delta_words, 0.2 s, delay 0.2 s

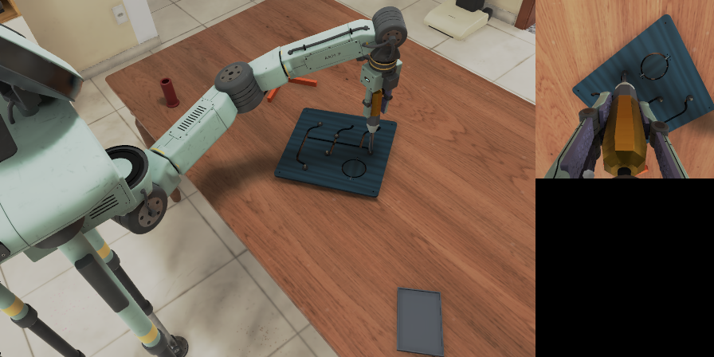R 190 818 916, -5 99 9, -84 0 -54, 33. Base. Camera 1014, -8 76 65, 99 11 0

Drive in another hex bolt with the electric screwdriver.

R down 6 close 33 B500500500
